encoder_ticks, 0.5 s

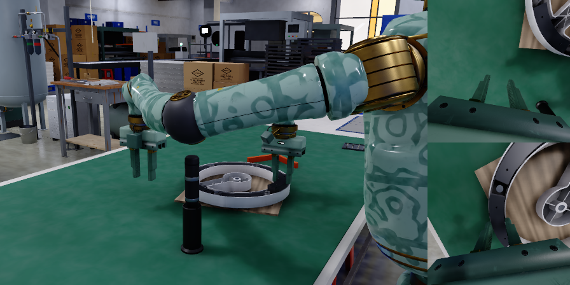R joints 79 10 -85 99 108 -116 16, 420 16 62, -2 0 -100, 94 33 -2, 28. L joints 79 39 -62 65 108 -117 -9, 612 341 97, -1 1 -100, -93 -36 1, 38. Torso joints 258. Base. Camera -174 830 417, 71 -66 -25, -68 -73 1
2949,2166,1079,3171,3278,733,2229,28,2952,2489,1337,2783,3280,717,1948,38,258,0,0,2048

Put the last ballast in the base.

2938,2166,1077,3165,3262,741,2219,18,2952,2489,1337,2784,3280,717,1949,38,258,0,0,2048
